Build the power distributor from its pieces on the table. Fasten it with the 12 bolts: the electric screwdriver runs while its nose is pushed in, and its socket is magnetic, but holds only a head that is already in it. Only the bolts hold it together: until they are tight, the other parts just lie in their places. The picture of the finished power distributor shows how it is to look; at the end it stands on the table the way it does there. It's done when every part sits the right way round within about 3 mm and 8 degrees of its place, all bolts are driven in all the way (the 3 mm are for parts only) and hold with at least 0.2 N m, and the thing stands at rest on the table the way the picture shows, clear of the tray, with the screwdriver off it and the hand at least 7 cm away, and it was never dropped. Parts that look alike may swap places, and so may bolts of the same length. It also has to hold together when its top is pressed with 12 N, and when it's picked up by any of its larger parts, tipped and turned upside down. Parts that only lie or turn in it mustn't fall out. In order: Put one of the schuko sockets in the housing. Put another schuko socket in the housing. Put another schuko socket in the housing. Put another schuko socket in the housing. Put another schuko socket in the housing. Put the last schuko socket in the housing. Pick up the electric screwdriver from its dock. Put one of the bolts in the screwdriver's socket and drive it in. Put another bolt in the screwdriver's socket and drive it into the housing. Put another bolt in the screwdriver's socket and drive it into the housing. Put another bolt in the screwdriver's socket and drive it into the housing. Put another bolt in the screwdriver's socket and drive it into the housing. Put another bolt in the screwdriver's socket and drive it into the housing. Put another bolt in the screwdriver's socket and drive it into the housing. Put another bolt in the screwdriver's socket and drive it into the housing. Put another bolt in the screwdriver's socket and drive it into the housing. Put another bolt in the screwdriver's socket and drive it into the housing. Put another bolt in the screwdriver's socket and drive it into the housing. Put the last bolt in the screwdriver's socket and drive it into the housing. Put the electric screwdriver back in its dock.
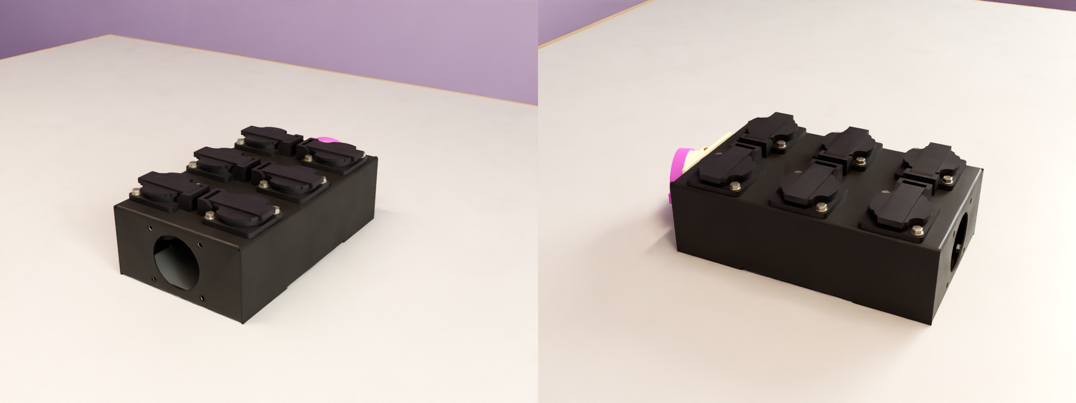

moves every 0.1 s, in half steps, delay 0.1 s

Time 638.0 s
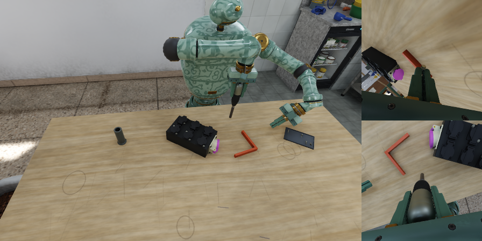C546 R567634415501600497400501506034e497585431 L622681412426567492558558443003e684646487

L446490506556450532500
L447490508557452531500
L450490509560458532500
L448490510563462533500
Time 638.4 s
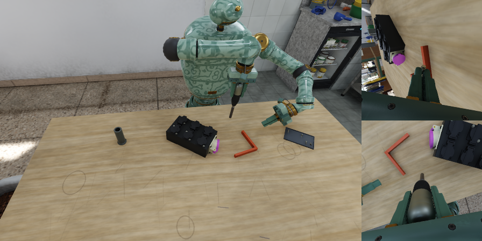C546 R567634415501600497400501506034e497585431 L610679413414550488551586501003e684647488

R501498502 L447490508564464533500
L449490507564466533500
L451490506564466533500
L452490508562470531500
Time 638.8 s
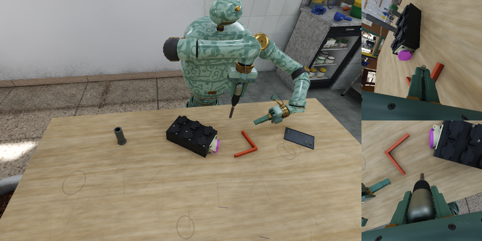C546 R567634415501600497400501506034e497585431 L600678414408537486526584547003e682650487

L455490507559476528500
L459490505556482527500
L460492507556484527500
L460492507556486527500e483534496
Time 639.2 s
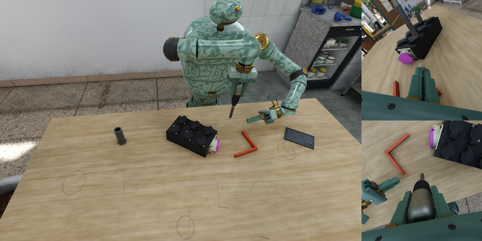C546 R567634415501600497400501506034e497585431 L591676416404523484500558582003e680652485

L460492507556486527500e481544501
L459492505556486527500e476544505
L457490504548488524500e475536501
L454492503540492519500e471536497
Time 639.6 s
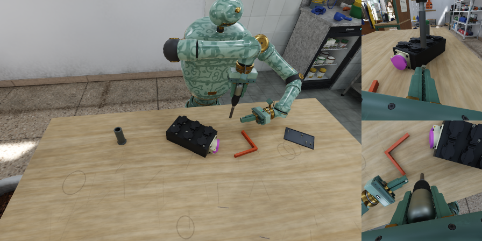C546 R567634415501600497400501506034e497585431 L582675417402511481483518597003e675661485

L452496498527494513500
L450498494514496507500
L457498493
L465498494
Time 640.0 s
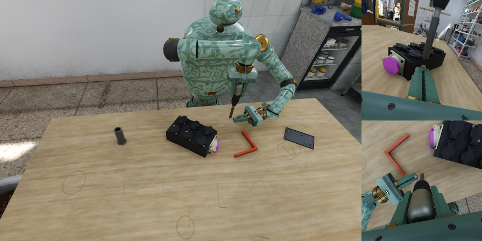C546 R567634415501600497400501506034e497586431 L570674416403506479478500598003e670666482

L479498495
hold
hold
hold
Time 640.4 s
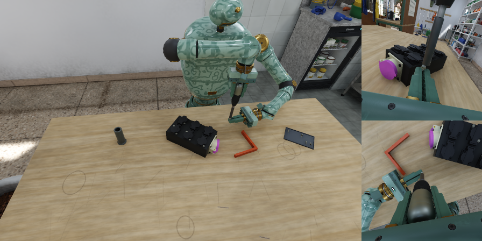C546 R567634415501600497400501506034e497586431 L568674415403506478478500598003e668666480

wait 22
R499498498
R500502496
R499506498
R501508502
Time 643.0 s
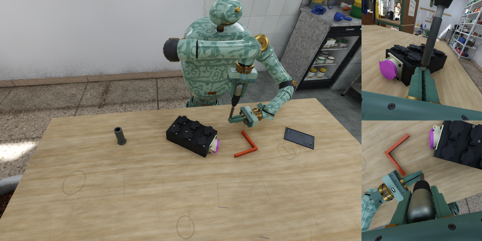C546 R567635414501600497400501506034e497586431 L568674415403506478478500598003e668666480

R499508503
R499510503
R498510501
R500506500
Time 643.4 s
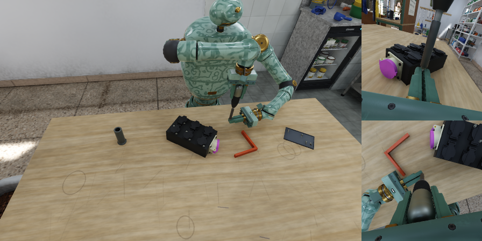C546 R567636414501600497400501506034e497587430 L568675415403507478478500598003e668666480

hold
R501504502498502501500
R499506503
R498506501
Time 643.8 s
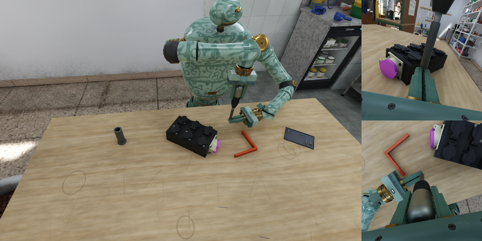C546 R567637414500600496400501506034e497587430 L568674415403507478478500598003e668666480

hold
R500506500
hold
hold
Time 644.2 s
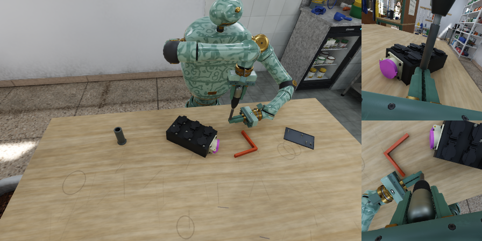C546 R567637414500600497400501506034e497587430 L568674415403507478478500598003e669666480

R498506501
hold
hold
hold
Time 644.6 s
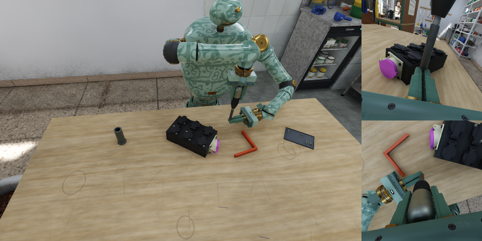C546 R567638414501600497400501506034e497588430 L568674415403507478478500598004e668666480

R501506502
hold
L499496503
L499494503
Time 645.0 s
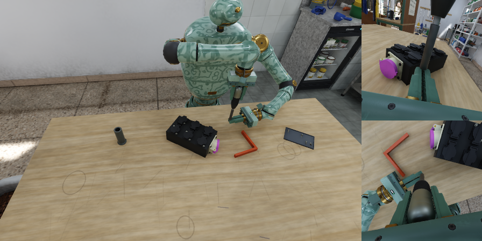C546 R567638414501600497400501506034e497588430 L568675415403507479479500598003e668666480

hold
hold
Re498486505
R500506500
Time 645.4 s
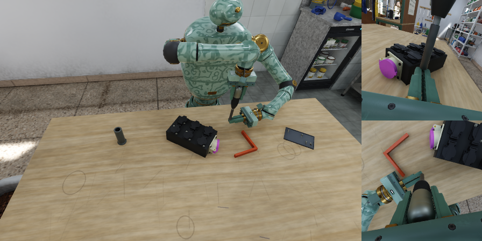C546 R567638414501600496400501506034e497586430 L568675415403507479479500598003e668665480

hold
hold
hold
hold
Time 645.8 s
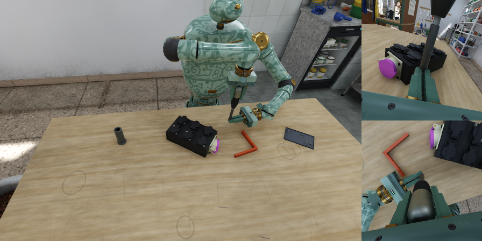C546 R567638414501600497400501506034e497586431 L568675415403507479479500598004e667665481

R499504503500500500500
hold
R498506501
L500494500
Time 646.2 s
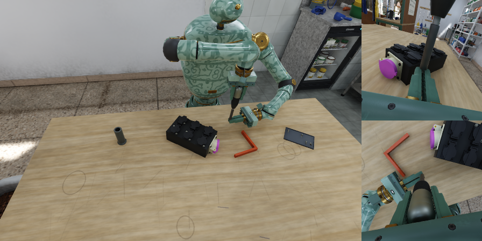C546 R567638414501600497400501506034e497586431 L568675415403507478478500598003e667664481

hold
hold
L500494500500500500506
hold
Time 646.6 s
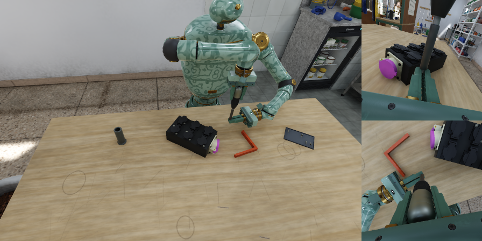C546 R567638414501600497400501506034e497586431 L568674415403507479479500598003e667664481

hold
hold
L499496503499500503500
L499494503499498503500
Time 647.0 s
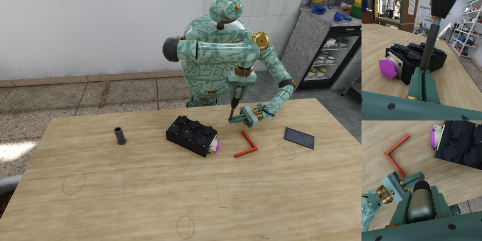C546 R567638414501600496400501506034e497586431 L568674415402507479479500598004e667664481

hold
L500496500500500500514
L500496500500500500512
hold
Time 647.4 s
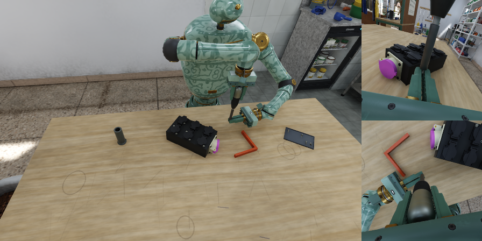C546 R567638414501600497400501506034e497586431 L568674415403507479479500598018e667664481

hold
L503502503
L517504506
R498496501 L535504508
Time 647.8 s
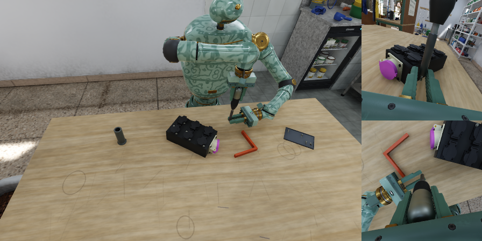C546 R567639414501600496400501506034e497586431 L568674415403507478478500598016e668664482

R493486498 L560506511491504493500
R483476494 L576508513480508482500
R460480481 L579508510465514466500
R438490469 L574510503454520454500
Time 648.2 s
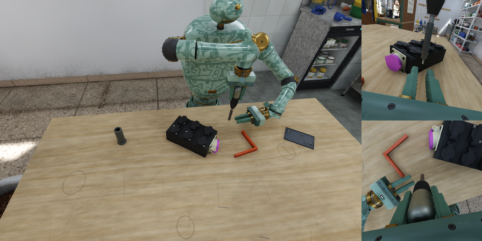C546 R564636413501600497400501506034e493585431 L582675417403513481482511598016e676659487

R424496461 L573514499447522448500
R422496460 L577514498445524448500
R424496459 L578512497447528448500
R424496459 L578512497451532446496
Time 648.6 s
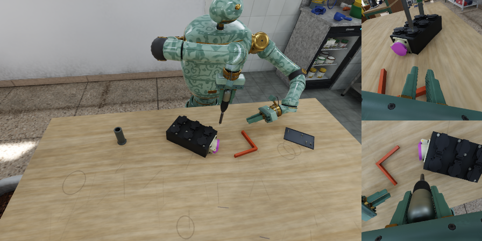C546 R549636404501600497400501506034e480585433 L598678417410542485509550586016e682649487

R422498460 L577512498456538449500
R425498463 L577510498459546452500
R436500467 L579510499461550451500
R449504475 L579508499463550450500
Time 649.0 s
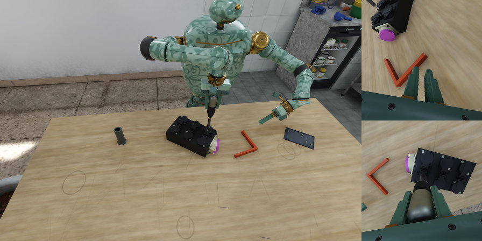C546 R533636396501600497400501506034e470586435 L615680416428569492552563558012e684642486

R468512485 L577508498468550452500
R485518495 L575508498473550455503
R496520500 L573508499479550459500
R498516501 L569506501487552462496
